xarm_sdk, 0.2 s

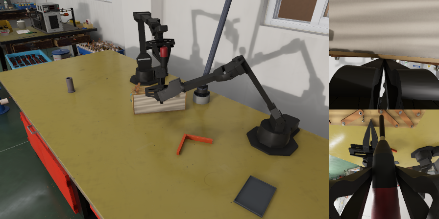R 236 -72 283, 29 68 -68, -92 40 1, 35. L 272 -65 135, -57 -76 -31, 80 -60 -1, 0. Camera 1002 781 664, -58 -64 -50, -74 67 1
right.set_servo_cartesian([236.3, -71.6, 283.0, 179.0, 47.5, -114.5])
right.set_gripper_position(456)
left.set_servo_cartesian([272.3, -65.4, 134.6, -177.4, 71.8, 55.5])
left.set_gripper_position(0)

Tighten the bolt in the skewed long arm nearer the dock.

right.set_servo_cartesian([236.3, -71.6, 283.0, 179.0, 47.4, -114.5])
right.set_gripper_position(327)
left.set_servo_cartesian([272.4, -65.3, 134.6, -177.7, 71.7, 55.3])
